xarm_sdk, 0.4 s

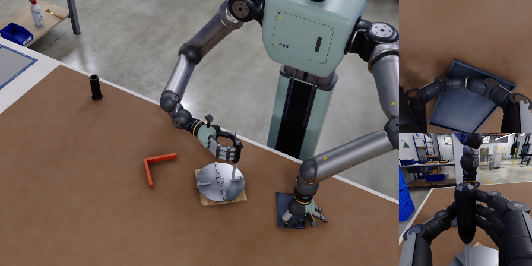R 436 -76 195, 11 99 -3, 99 -11 4, 23, tips 0 -20 144, 23 21 146, 0 20 146, -23 19 147. L 481 207 3, -2 2 -100, 70 -72 -3, 5, tips 0 12 128, 23 -99 132, 0 -10 130, -23 -99 133. Base. Camera 1499 333 1477, -61 -32 -73, -48 88 2
right.set_servo_cartesian([436.3, -75.8, 194.7, 124.5, -87.0, 139.0])
right.set_gripper_position(153)
right.move_thumb(0.0, -20.4, 144.2)
right.move_index(23.0, 20.6, 146.4)
right.move_middle(0.0, 20.0, 145.9)
right.move_ring(-23.0, 19.2, 146.7)
left.set_servo_cartesian([481.3, 206.6, 3.2, -178.2, 0.1, 44.1])
left.set_gripper_position(31)
left.move_thumb(0.0, 12.1, 128.4)
left.move_index(23.0, -99.4, 131.9)
left.move_middle(0.0, -10.2, 130.3)
left.move_ring(-23.0, -98.7, 132.7)
base.move(0.0, 0.0, 0.0)

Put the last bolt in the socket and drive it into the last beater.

right.set_servo_cartesian([436.1, -76.3, 190.9, 131.0, -86.9, 132.5])
right.set_gripper_position(51)
right.move_thumb(0.0, 4.8, 132.6)
right.move_index(23.0, 4.7, 141.5)
right.move_middle(0.0, 5.1, 141.0)
right.move_ring(-23.0, 4.1, 140.8)
left.set_servo_cartesian([482.2, 206.7, 1.7, -178.2, 0.1, 44.0])
left.set_gripper_position(0)
left.move_thumb(0.0, 7.2, 128.7)
left.move_index(23.0, -102.3, 129.2)
left.move_middle(0.0, -5.3, 130.5)
left.move_ring(-23.0, -102.4, 129.3)
base.move(0.1, 0.1, 0.0)
